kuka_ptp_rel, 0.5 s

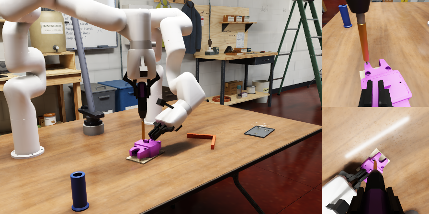R joints 34 3 6 107 0 71 71, 438 -19 270, 0 0 -100, -53 -85 0, 32. L joints 26 14 -11 141 92 61 -152, 420 53 89, -1 -89 -46, -100 1 0, 8. Camera 1303 -649 472, -75 62 -24, 64 77 -2

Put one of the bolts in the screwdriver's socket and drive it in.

R: PTP_REL {A1 0.11, A2 1.23, A3 0.25, A4 1.84, A5 -0.33, A6 -3.04, A7 0.49}
R: GRIP(0.0)
L: PTP_REL {A1 -0.06, A2 0.98, A3 0.11, A4 -0.51, A5 0.26, A6 0.06, A7 -0.35}
L: GRIP(9.0)
